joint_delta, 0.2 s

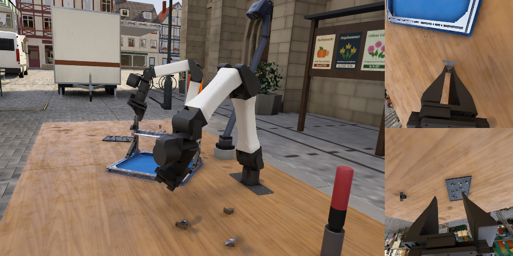R joints -23 -10 115 56 89 -3, 305 -402 116, 32 -11 -94, 33 94 0, 56. L joints -21 17 110 53 59 27, 369 307 48, 19 -47 -86, -69 56 -46, 13. Camera 655 1112 408, -39 -90 -21, -92 39 5

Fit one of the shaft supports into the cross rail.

L508488506486494443490
